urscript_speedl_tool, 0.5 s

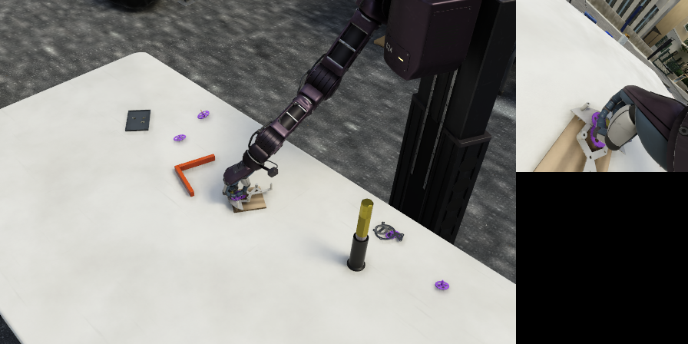R -58 1136 1169, -1 100 -3, -97 -2 -23, 0, tips 15 33 89, 16 45 91, 6 38 52, -8 36 47, -18 35 43. Base. Camera 1164, 0 66 75, 100 -1 0

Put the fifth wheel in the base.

speedl(in_tool([0.000, 0.001, 0.001, -0.10, -0.05, 0.04]), a=5)
rq_move(255)
set_thumb([0.000, 0.000, 0.000])
set_index([0.000, 0.000, 0.000])
set_middle([0.000, 0.000, 0.000])
set_ring([0.000, 0.000, 0.000])
set_little([0.000, 0.000, 0.000])
set_base([0.000, 0.000, 0.000])
